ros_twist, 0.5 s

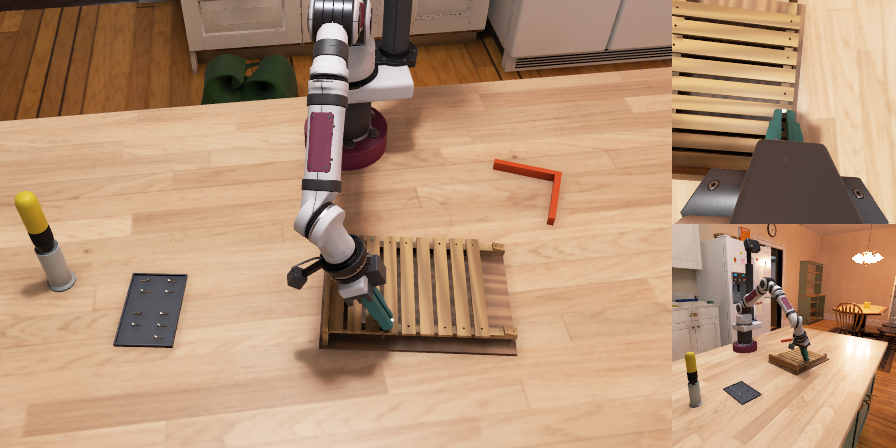R 486 -6 57, 7 41 -91, 99 -17 0, 6. Camera 1131 -171 995, -67 9 -74, 13 99 0

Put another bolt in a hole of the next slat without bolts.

twist: {linear: {x: 0.000, y: 0.000, z: -0.009}, angular: {x: 0.00, y: 0.00, z: 0.00}}
gripper: {position: 0.006}
